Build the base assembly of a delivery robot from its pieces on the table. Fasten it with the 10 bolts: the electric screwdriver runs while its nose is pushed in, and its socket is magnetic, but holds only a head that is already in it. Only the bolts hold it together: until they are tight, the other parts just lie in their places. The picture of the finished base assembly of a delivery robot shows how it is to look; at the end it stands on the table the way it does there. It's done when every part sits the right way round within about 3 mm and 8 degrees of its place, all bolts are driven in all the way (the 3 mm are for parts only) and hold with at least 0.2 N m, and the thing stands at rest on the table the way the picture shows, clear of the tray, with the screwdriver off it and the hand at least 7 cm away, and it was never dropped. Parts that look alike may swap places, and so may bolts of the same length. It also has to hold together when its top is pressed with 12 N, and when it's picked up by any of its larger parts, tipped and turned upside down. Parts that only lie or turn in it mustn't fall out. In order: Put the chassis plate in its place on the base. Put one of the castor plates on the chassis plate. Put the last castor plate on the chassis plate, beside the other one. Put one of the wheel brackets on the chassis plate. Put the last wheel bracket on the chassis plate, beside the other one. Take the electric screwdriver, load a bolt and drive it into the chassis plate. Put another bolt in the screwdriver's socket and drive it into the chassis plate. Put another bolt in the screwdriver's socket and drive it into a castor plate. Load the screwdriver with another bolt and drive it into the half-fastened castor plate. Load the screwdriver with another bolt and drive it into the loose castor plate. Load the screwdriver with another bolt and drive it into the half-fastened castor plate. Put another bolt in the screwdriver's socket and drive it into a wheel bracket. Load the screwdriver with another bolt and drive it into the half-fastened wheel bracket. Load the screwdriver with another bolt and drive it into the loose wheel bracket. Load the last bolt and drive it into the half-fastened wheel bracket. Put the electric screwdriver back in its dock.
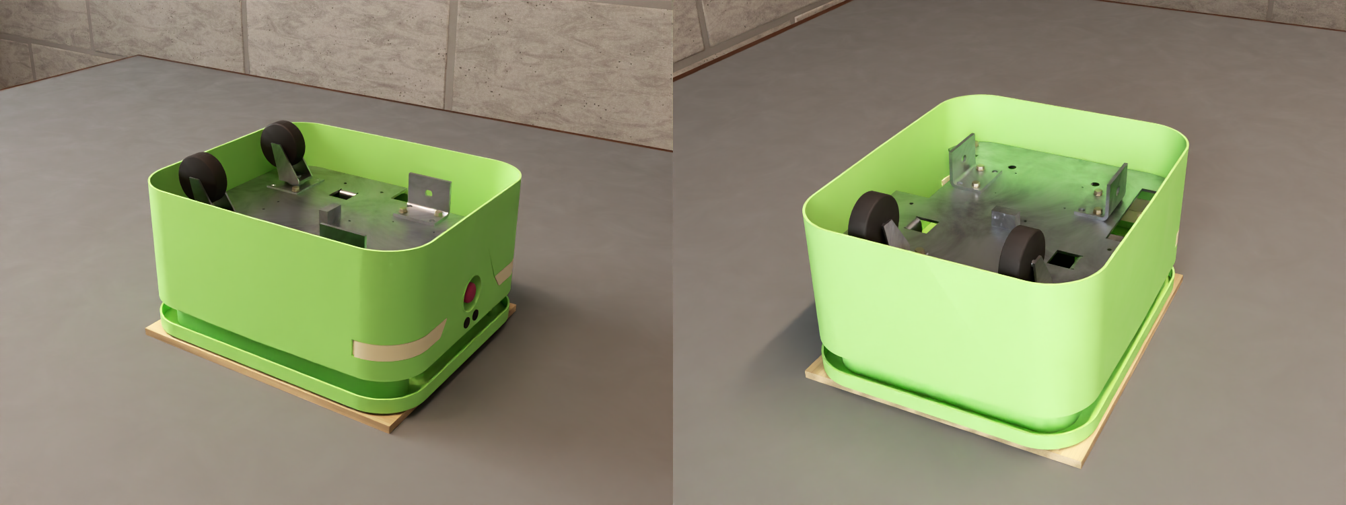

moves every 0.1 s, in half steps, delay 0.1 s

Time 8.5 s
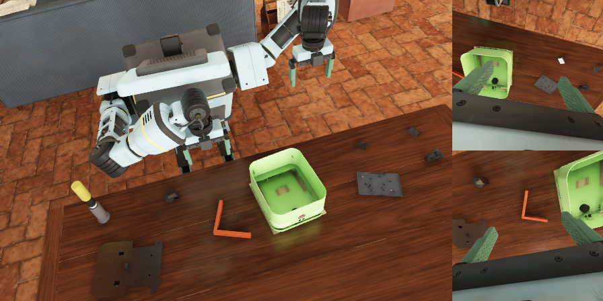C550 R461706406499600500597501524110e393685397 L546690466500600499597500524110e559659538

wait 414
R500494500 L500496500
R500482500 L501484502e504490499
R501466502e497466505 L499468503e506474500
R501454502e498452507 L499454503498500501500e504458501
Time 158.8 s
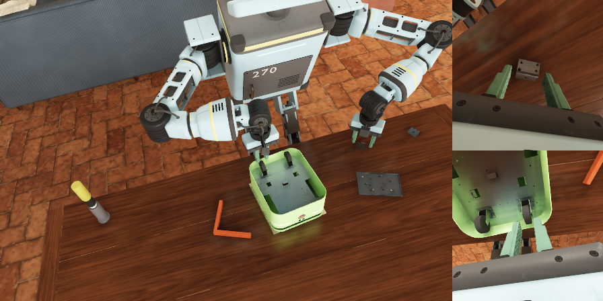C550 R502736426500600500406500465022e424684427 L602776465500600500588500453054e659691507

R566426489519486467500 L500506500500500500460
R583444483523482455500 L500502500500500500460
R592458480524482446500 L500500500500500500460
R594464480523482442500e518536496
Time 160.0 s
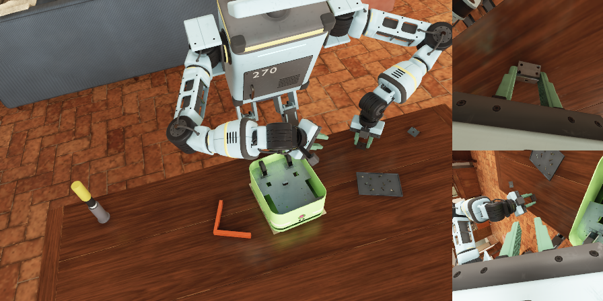C550 R551713420566564540452577457024e443696423 L602778465500600500588500453036e659692507

hold
hold
hold
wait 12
L500486500
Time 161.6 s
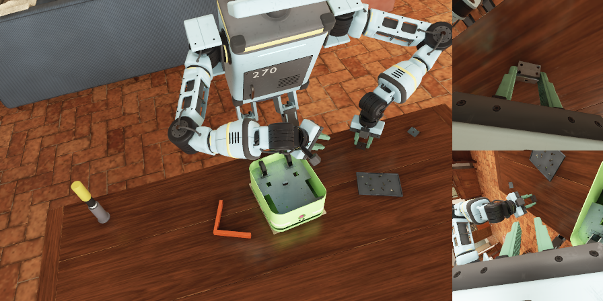C550 R552714420566564540452576457024e444697423 L602778465500600500588500453036e659692507

L499466498
L487442487494504508500
L473426475489508516500
L455424458480514528500
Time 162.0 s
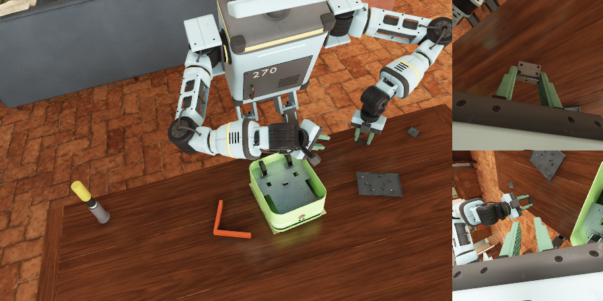C550 R552714420566564540452577457024e444697423 L600768463496600497587502451036e660689508

L438432445469518540500
L435440441462520544500
L438446445458522545500
L441446448454520545500e507496529
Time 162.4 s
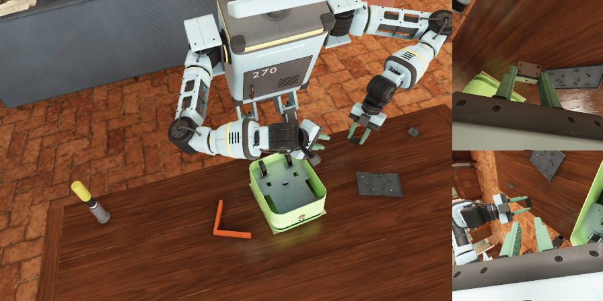C550 R552714420566564540452577457024e444697423 L587754451467591476577511437036e661686513

L443444449453518543500
L443444449450518541500
L443444449450516541500
L455452458459512535500
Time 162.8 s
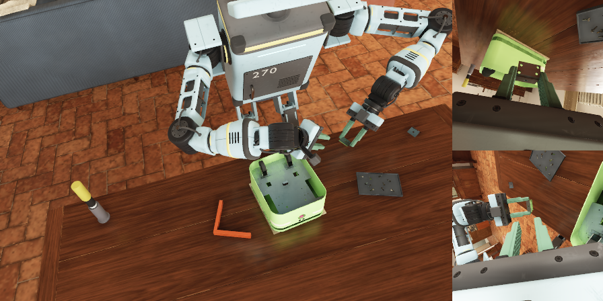C550 R552714420566564540452576457024e444697423 L574741440437563454564508423036e662686517

L468462466468506525500
L472468473475504519500
L471470476476506518500
L467466471475504519500e489534485
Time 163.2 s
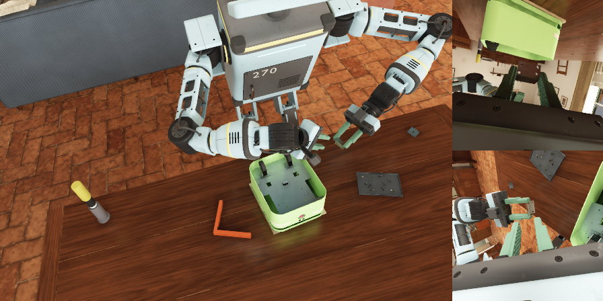C550 R552714420566564540452576457024e444697423 L567732432425538446558500419036e661689515

L463460464473502519500
L466462467476502516500e478568490
L473470475483502512500
L484478484489500506500
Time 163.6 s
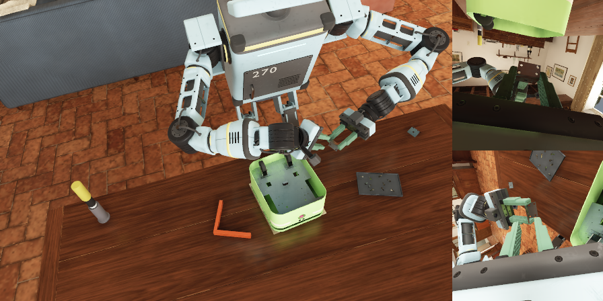C550 R552714420566564540452576458024e444696423 L560724425420519442557492418036e658700511

L492492494
hold
hold
hold
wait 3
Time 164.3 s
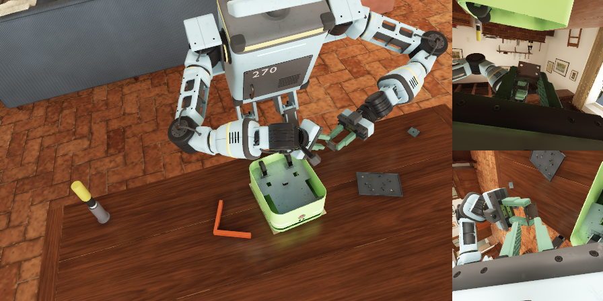C550 R552714420566564540452576457024e444696423 L558723424420516442557491419036e656703510

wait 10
R500500500500500500497
R505504503498500501507
R514512510
R521518514497502499500
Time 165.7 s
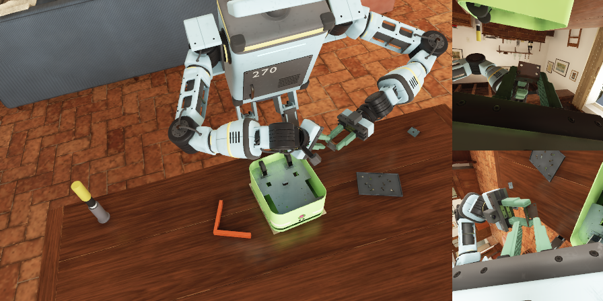C550 R553715420566564539451576457021e445696423 L558723424420516442557491419036e656703510

R524522515497502499497
R521520512500500500507
R518516511500500500500
R513512508
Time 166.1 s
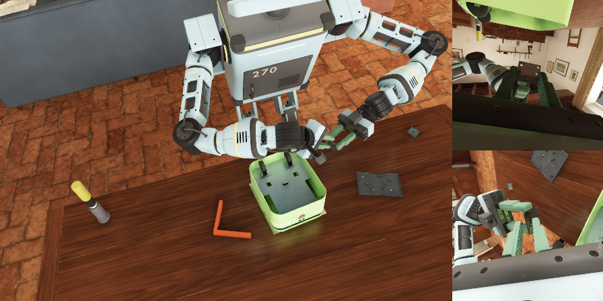C550 R557719424566564538451576457018e448699423 L558723424420516442557491419036e656703510

R506506504
hold
R500500500500500500482
hold
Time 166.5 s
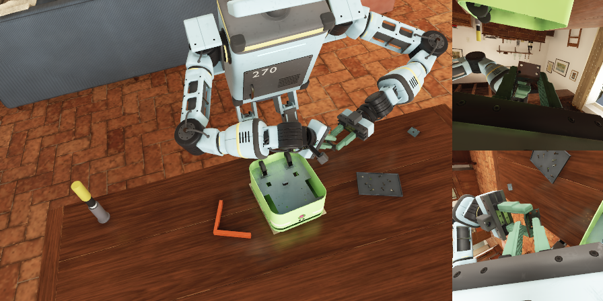C550 R559720424567564538452576456018e449700423 L558723424420516442557491419036e656703510

hold
hold
hold
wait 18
L500500500500500500515
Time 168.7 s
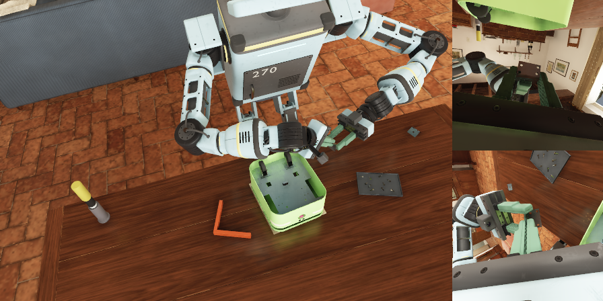C550 R559720424567564538452576456002e449700423 L558723424420516442557491419036e656703510

L500500500500500500512
hold
hold
L503500503
L516496511
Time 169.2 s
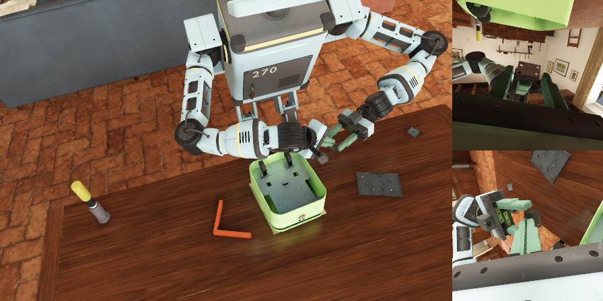C550 R559720424567564538452576456002e449700423 L558723424420516442557491419048e656703510

L533494523
L554496535501500497500
R497500499501500502500 L571500544504500494500
R486500490499502509500 L581512547510500486500
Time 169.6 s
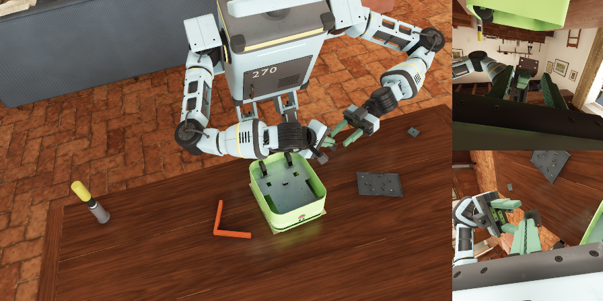C550 R559720424567564538452576456002e449700423 L566722429420517442557491419048e658704520

R474502477495506518500 L587526547516500478500
R465516463488510535500 L588536545522500470500
R460528456485514551500e520434483 L590542542525500467500
R460530456481518559500 L593544541527500462500
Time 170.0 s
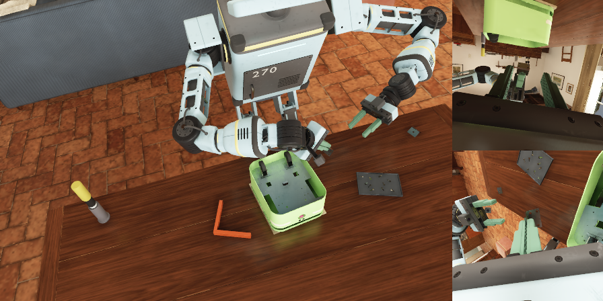C550 R553722420558575532439566456002e449694422 L584727439425536445556491418048e662692536

R459530459479520559500 L594544543531500458504
R460528461477520558500 L595544545532500456500
R460534461478520554500 L597544544532500456500
R465550463480516542500 L597542546532498456500
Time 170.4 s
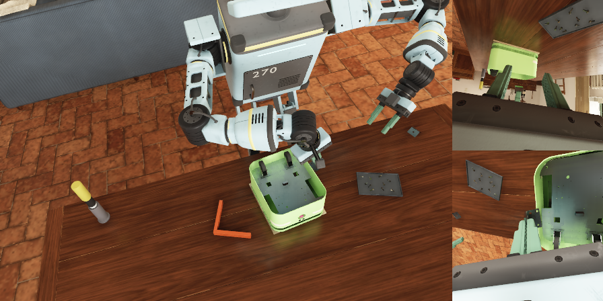C550 R545729410522597512412526460002e457681419 L604737449440568457554494416052e663680543

R471568469486510528500e525504500 L598540548532498456504
R484572482492504513500 L598540548532500456500
R496566493 L600538547530500457500
R500552500 L598536548527500460500
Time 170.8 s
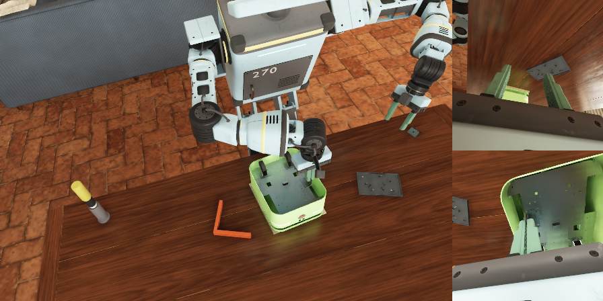C550 R539742403501600500406501466002e463681419 L626746460467591476553497415056e663676546

R501536502500500500500 L595536547524498465504
R501518502 L591538546522498470500
R501506502 L583540542517500475500
L562546530510500486500
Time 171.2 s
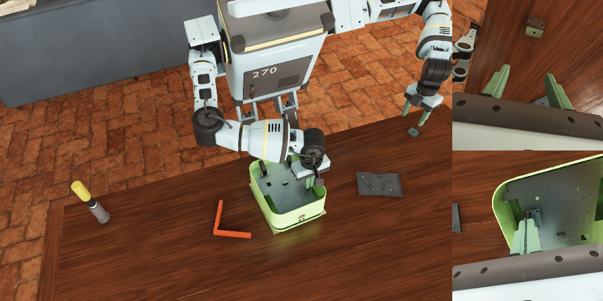C550 R539751404500600500406500466002e464686420 L646754471492600494553499415060e663675547

R500500500 L537550517506500492500
L517546507
L507534502
L500518500
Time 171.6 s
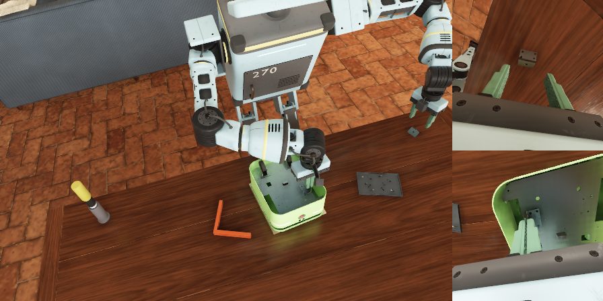C550 R539751404500600500406500466002e464686420 L656764476499600500553500415060e663677546

hold
hold
hold
hold
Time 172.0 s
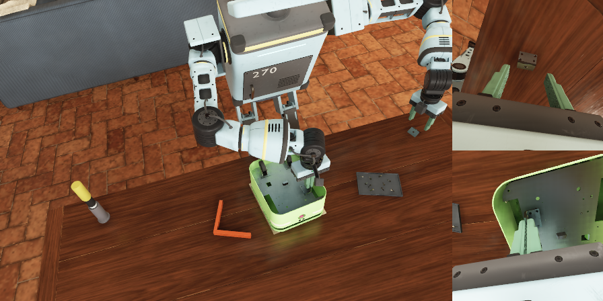C550 R539751404501600500406501466002e464686420 L656766476500600500553500415060e663678546

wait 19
R500504500
R500508500
R501510502
R501508502
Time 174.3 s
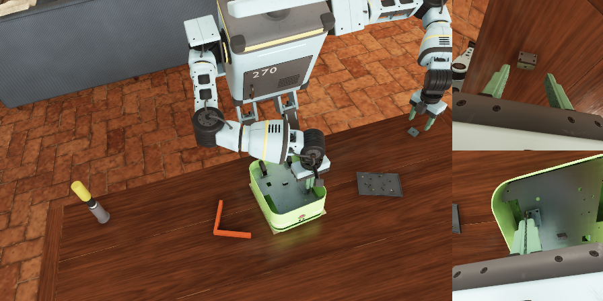C550 R539752404500600500406501466002e464686420 L656766476500600500553500415060e663678546

R503508501498500501500
R502506499
R500506500
R500508500
